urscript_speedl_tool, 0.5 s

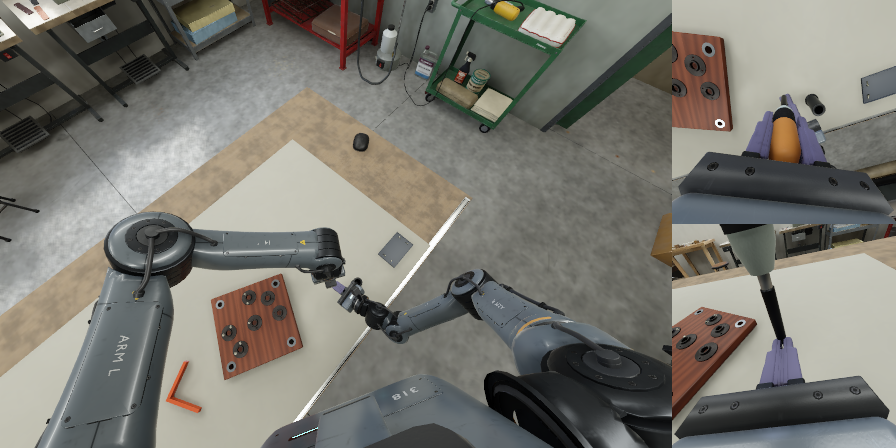R -15 900 103, -73 39 56, 61 0 79, 3. L -25 757 109, 0 100 1, 96 0 27, 31. Base. Camera 1021, 0 93 36, 100 0 0

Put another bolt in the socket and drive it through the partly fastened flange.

speedl(in_tool([-0.001, 0.000, 0.000, 0.00, -0.01, 0.00]), a=5) # right
rq_move(207) # right
speedl(in_tool([0.000, 0.000, 0.000, 0.00, 0.00, 0.00]), a=5) # left
rq_move(254) # left
set_base([0.000, 0.000, 0.000])
